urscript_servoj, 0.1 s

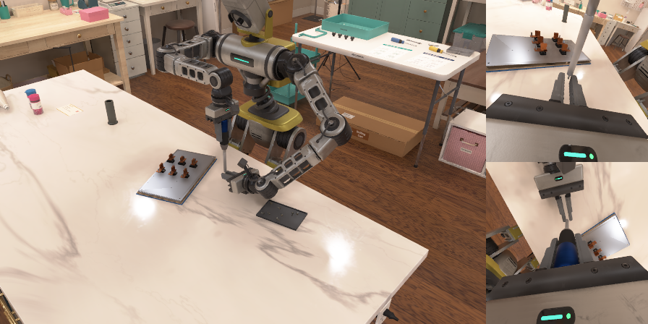R joints 95 -10 -89 80 -85 90 3, 359 140 974, 0 2 -100, 100 -5 0, 31. L joints 54 60 -96 88 -14 57 -124, 362 151 817, -9 -96 -26, -100 9 1, 11. Torso joints 394. Base. Camera 1246 1035 1683, -62 -56 -54, -67 74 0
servoj([1.6600, -0.1683, -1.5450, 1.3984, -1.4837, 1.5757, 0.0527]) # right
rq_move(183) # right
servoj([0.9428, 1.0426, -1.6683, 1.5347, -0.2461, 0.9892, -2.1604]) # left
rq_move(230) # left
set_torso([0.394])
set_base([0.000, 0.000, 0.0000])

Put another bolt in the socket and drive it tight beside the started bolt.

servoj([1.6665, -0.1684, -1.5388, 1.3973, -1.4786, 1.5816, 0.0526]) # right
rq_move(255) # right
servoj([0.9428, 1.0476, -1.6664, 1.5281, -0.2461, 1.0008, -2.1618]) # left
set_base([0.000, 0.000, -0.0003])
